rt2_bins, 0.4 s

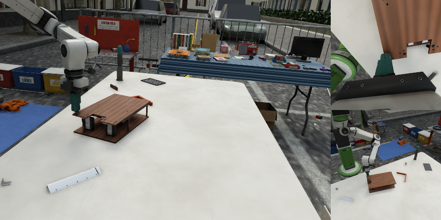R 600 101 863, 0 0 -100, 97 -26 0, 0. Base. Camera 1040 -853 1266, -8 93 -36, 99 12 7

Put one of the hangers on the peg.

0 128 128 124 128 128 128 255 128 128 128
